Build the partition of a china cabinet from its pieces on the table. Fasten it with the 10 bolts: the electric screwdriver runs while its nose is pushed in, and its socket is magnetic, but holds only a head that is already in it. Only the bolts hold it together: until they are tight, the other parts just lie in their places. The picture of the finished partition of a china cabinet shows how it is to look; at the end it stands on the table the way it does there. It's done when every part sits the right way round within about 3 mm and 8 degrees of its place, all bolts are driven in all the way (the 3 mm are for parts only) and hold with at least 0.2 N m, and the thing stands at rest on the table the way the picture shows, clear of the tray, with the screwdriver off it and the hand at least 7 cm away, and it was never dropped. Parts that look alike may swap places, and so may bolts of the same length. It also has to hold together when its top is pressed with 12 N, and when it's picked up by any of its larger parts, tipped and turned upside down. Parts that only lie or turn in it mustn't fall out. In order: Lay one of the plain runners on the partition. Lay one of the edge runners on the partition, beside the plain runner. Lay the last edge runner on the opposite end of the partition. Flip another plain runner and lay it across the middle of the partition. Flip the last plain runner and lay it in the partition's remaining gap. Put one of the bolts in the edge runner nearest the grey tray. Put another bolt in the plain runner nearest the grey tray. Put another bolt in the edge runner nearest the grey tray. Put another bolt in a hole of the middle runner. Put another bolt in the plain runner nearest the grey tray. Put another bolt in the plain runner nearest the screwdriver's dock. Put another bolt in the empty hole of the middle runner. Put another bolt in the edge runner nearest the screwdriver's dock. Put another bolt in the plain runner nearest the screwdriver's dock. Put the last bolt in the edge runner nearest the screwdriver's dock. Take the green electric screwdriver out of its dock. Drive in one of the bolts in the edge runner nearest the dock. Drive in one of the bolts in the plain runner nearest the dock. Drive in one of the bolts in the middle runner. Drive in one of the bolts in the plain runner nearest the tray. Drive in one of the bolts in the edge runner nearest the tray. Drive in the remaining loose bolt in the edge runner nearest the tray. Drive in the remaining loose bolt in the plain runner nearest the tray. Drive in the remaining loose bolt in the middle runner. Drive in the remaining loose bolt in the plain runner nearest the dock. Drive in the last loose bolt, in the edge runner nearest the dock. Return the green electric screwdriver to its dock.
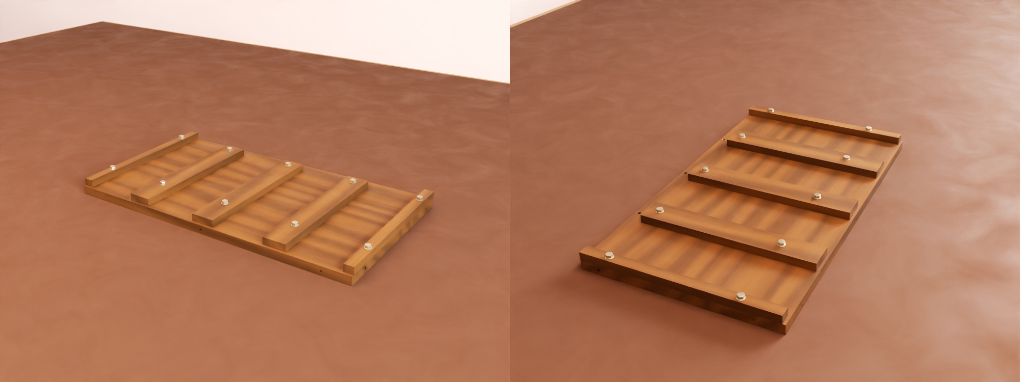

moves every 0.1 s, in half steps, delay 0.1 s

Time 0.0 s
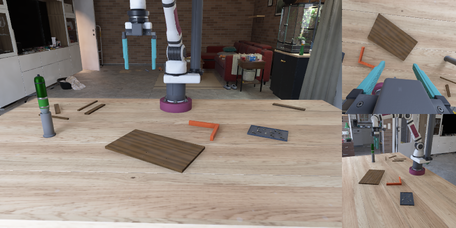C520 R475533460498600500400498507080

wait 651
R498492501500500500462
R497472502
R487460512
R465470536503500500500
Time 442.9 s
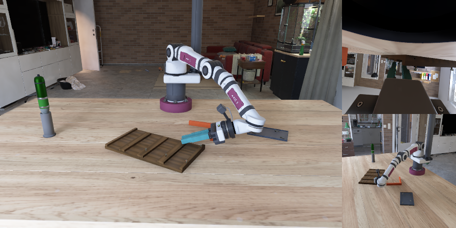C520 R509594449406531513485498401015

hold
hold
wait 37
R500496500500500500497
R502478499
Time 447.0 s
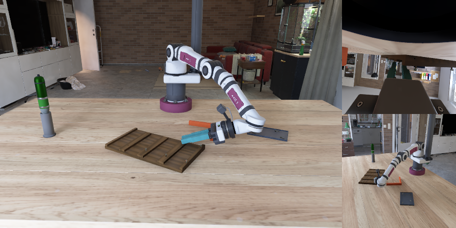C520 R509594449406531513485498401015

R507458500502498499507
R528448507506492491500
R551450514511486482500
R569464518511484474500
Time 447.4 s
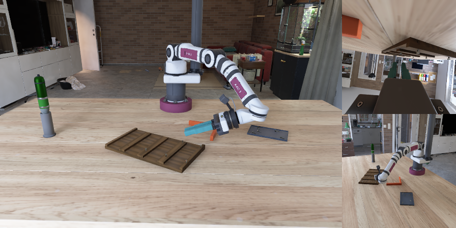C520 R513585449407535510490501400012

R577478520510484470500
R578488521509484468500
R577492523506486465500
R575496524504490462500
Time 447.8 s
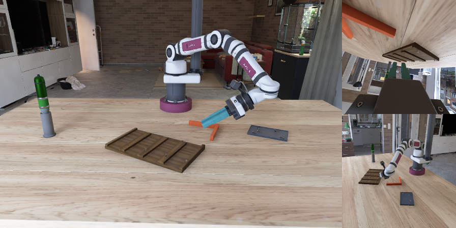C520 R529580454416554501504509400012

R575498524503492460500
R574500525501494462500
R572498523501496462500
R574500522500500460500
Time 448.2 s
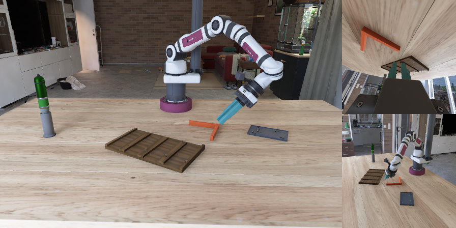C520 R543580458432573497512508401012

R574504522500500460500
R577506523500502460500
R578506521500504460500
R581508522500506460500
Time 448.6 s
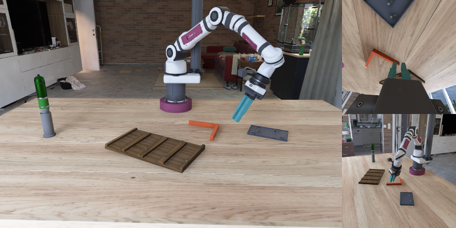C520 R560581464458591497514503401012

R584510522500508460500
R587512523500510460500
R591512525500510460500
R596516528500510460500
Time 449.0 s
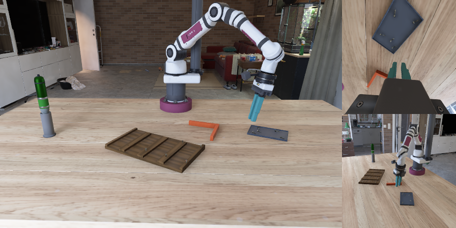C520 R576583468481598498510500400012

R597520530500512463500
R588522531500512467500
R578524531501510472500
R558532524502508479500
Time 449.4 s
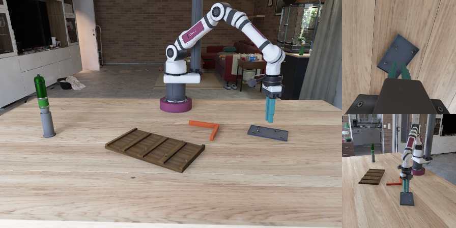C520 R597588476508600498500498400012

R539538516502506486500
R520534507501502492500
R510528503
R503516500
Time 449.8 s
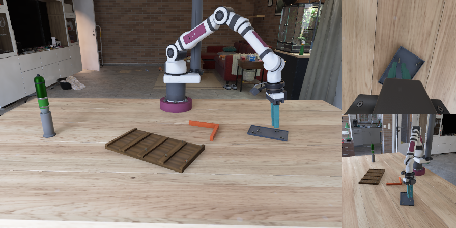C520 R604594479516599499497500400012

hold
R500502500
hold
hold
hold
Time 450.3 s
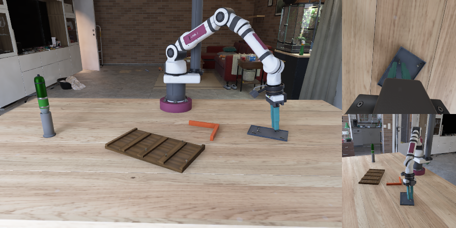C520 R605596479517599499497500400012

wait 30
R500506500499502498500
R500516500
R500518500500502500500
R502514499
R500508500
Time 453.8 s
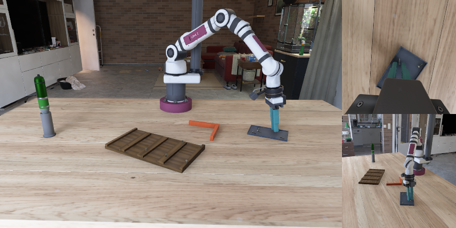C520 R605599479517598498496499400012

hold
R500502500
R500502500500500500497
hold
hold
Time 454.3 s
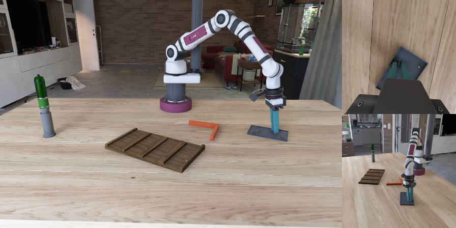C520 R605600479517598498496499400012

R500502500500500500497
hold
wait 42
R500498500500500500497
R499480498
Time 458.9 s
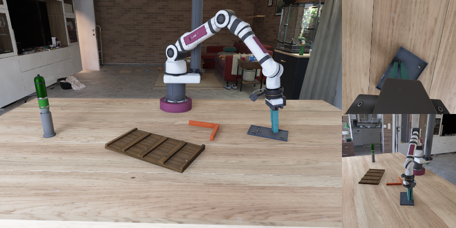C520 R605600479517598499496499400006

R494458495500500503500
R466450485499500508500
R436452475498500514500
R413460470497500520500
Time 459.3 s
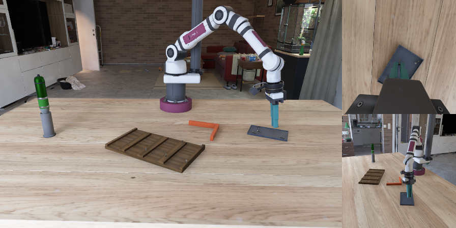C520 R602593477515599498496499400006

R400472470497500522500
R397478469498500524500
R396480471498500527500
R394482475497500530500
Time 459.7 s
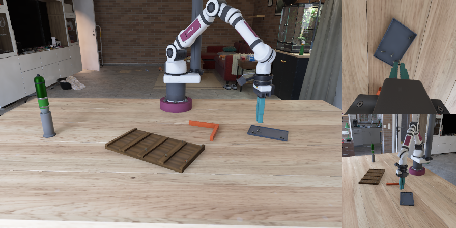C520 R582585471501600496496496400006

R395484476497498530500
R396486478498498531500
R398488477498498534500
R395490476498496534500
